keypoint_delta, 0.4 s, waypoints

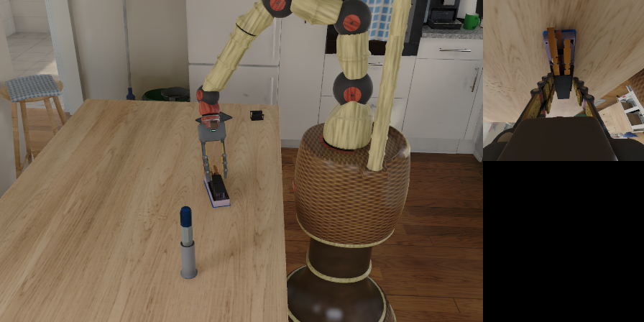R -77 875 1453, 12 86 -50, 97 0 24, 41. Base. Camera 944, 1 49 87, 100 -1 0

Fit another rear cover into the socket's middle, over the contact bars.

R497500501504500501495499499
